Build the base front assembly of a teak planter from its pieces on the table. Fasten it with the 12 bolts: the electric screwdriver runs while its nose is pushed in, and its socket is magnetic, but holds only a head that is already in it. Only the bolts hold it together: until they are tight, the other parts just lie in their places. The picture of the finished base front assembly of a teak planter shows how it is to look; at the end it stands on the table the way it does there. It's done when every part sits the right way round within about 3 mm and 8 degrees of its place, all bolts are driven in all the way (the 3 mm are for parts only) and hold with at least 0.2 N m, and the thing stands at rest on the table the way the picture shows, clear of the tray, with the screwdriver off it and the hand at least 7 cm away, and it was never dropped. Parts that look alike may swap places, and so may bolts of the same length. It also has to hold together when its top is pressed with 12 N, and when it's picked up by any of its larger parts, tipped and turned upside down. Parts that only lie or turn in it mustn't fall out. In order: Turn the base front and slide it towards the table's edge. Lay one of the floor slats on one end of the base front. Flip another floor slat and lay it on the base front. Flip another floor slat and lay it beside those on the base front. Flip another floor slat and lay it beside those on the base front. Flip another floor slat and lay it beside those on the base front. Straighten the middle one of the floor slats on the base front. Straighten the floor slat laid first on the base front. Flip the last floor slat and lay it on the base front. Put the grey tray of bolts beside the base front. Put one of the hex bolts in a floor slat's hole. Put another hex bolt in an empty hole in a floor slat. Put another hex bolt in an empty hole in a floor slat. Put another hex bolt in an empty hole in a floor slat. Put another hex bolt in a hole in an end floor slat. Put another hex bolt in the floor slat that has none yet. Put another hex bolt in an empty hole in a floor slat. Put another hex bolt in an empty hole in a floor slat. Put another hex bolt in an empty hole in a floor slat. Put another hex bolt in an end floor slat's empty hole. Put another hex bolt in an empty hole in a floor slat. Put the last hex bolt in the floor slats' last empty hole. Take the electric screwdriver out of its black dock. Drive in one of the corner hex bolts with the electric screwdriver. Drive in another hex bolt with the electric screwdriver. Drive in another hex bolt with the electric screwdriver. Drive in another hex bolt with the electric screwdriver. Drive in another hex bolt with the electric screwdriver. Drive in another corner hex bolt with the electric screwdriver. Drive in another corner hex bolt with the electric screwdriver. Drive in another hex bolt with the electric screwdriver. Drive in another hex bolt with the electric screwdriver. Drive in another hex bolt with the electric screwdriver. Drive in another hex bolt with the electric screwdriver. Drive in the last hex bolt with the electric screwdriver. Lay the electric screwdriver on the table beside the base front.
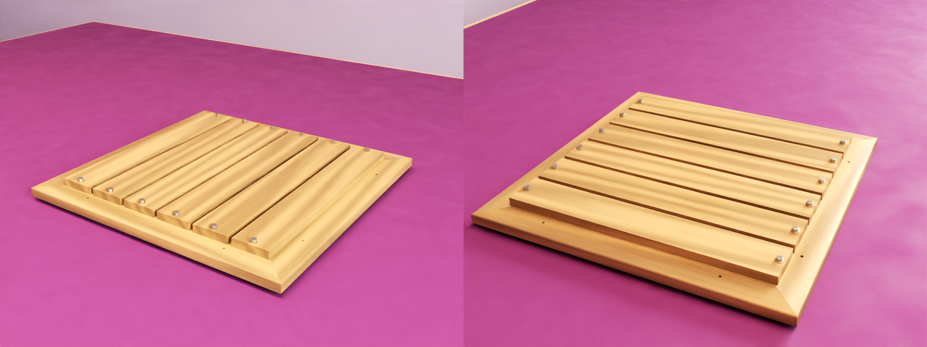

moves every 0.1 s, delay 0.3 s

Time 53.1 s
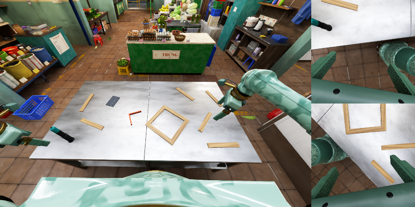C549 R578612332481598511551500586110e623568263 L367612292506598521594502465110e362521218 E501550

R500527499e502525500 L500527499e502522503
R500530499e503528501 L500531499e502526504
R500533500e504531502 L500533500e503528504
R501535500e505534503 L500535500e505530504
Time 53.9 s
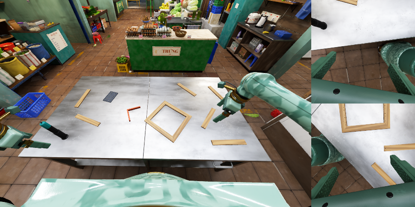C549 R578616331481598511551500586110e623570261 L367616290506597521594502465110e361521220 E501550

R500540499e516543509 L500539500e515534505
R500539500e518544511 L500539500e518533506
R500538500e521545512 L500538500499500500500e520532506
R500538499e524546513 L500538500e522532506
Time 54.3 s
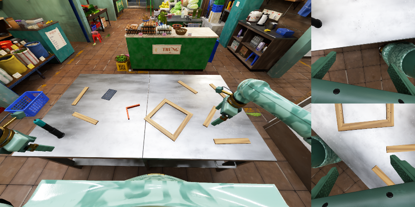C549 R578622330481598511551500586110e622571260 L367622289506597521594502465110e361522221 E501550

R501536499e526546515 L500536500e525530506
R501534499e528545516 L500534500e527527506
R500531500e530544517 L500531500e529525505
R500528500e532543518 L500528500e531524505
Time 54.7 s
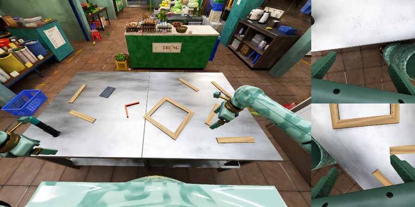C549 R578629327481598511551501586110e621577257 L367629287506598521594501465110e360527223 E501550

R500525499e533541518 L500526500e532521504
R500522499e533539518 L500523500e534519504
R501519499e533536519 L500519500e534516503
R501515500e533532518 L500515500e535514501
